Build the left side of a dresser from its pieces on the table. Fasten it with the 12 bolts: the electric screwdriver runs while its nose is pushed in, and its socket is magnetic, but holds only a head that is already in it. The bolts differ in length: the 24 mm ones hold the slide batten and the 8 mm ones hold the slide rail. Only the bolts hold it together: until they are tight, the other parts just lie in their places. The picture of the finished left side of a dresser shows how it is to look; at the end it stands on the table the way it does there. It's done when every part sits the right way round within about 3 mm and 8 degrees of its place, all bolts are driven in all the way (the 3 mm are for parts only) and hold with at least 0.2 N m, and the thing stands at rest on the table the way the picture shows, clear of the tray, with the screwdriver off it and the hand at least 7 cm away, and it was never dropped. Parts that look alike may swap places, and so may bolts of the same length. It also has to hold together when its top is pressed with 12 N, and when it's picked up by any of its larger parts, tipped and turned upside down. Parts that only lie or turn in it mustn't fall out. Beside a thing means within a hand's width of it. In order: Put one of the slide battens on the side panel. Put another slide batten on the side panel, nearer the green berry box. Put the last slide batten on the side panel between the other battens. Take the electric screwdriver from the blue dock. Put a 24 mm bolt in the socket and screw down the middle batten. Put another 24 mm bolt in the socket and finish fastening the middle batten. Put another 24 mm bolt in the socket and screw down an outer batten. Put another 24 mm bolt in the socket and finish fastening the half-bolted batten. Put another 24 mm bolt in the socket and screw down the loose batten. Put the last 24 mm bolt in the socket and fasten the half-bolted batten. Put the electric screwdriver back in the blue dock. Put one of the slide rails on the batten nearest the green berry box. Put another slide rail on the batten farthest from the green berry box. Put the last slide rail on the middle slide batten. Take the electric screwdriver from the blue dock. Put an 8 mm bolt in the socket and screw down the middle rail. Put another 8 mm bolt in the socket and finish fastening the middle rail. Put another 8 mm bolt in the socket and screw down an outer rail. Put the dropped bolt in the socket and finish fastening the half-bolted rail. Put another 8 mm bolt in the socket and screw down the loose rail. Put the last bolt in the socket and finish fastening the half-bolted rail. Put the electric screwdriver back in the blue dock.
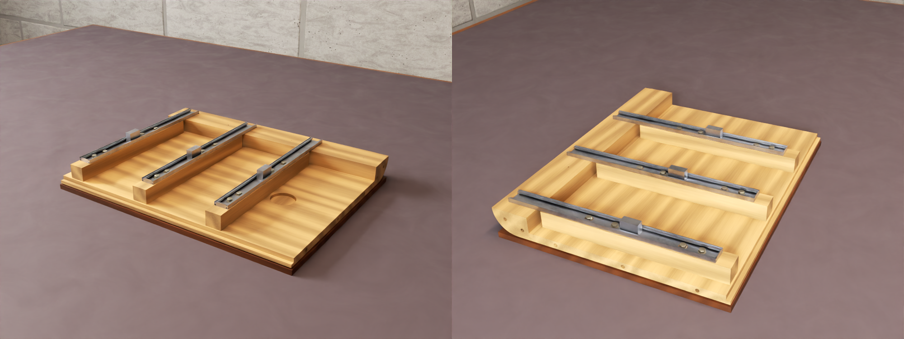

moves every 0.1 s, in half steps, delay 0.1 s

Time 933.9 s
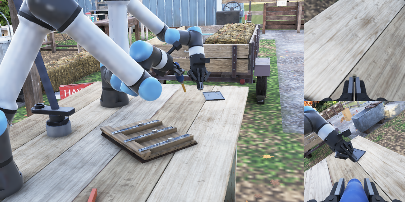C517 R522579598553541574562541433031 L550612645501585447405483472002

R500500500 L443502460473560486500
L447506462475556486500
R500500500502498500500 L456508469481546489500
L470510478487532493500
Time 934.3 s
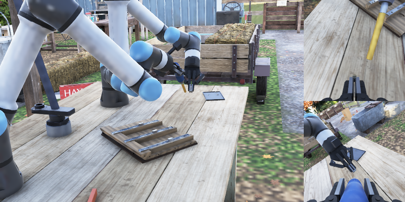C517 R522579598553541574562541433031 L538612636485575435402495517002

L483508487492518497500
L491506493494510498500
L496504496498504500500
hold
